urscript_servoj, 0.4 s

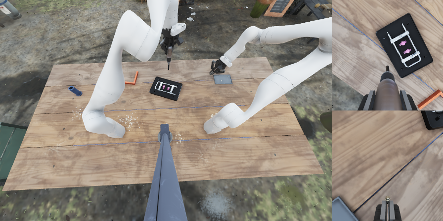R joints -56 53 -57 100 26 53 137, 481 -397 92, -2 37 -93, 61 74 29, 2. L joints 62 45 56 53 144 -96 -60, 497 -49 295, -1 0 -100, -63 78 0, 34. Camera -104 -3 800, 36 -2 -93, -5 -100 0
servoj([-0.9847, 0.9284, -0.9899, 1.7475, 0.4595, 0.9320, 2.3847]) # right
rq_move(250) # right
servoj([1.0900, 0.7934, 0.9756, 0.9335, 2.5063, -1.6775, -1.0422]) # left
rq_move(152) # left

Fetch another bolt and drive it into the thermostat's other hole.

servoj([-0.9451, 1.0748, -1.0278, 1.7403, 0.2352, 0.8629, 2.2109]) # right
rq_move(255) # right
servoj([1.0518, 0.8158, 0.9665, 0.8881, 2.4905, -1.6882, -1.0382]) # left
rq_move(254) # left
